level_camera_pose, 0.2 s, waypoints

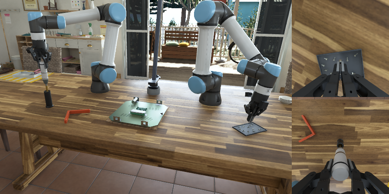R -623 299 1290, -1 100 1, -96 -1 26, 35. L 568 518 1034, -16 98 6, 97 15 20, 2. Camera 1338, 0 37 93, 100 -1 0
R344575572499600501404499526035 L642630509484598506597515520002

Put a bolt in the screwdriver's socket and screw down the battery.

R346566572499600500404499527023 L633629511468594512592528527000
